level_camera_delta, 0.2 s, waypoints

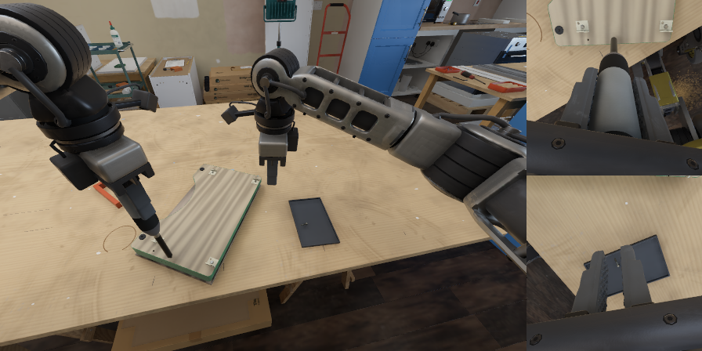R 20 300 332, 0 100 0, 6 0 100, 14. L -195 245 205, 1 100 1, 83 0 -56, 32. Base. Head 4 42. Camera 458, 0 67 74, 100 0 0

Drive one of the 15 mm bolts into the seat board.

R499500500500500501500 L499499501499500499468 B500500500 E499500
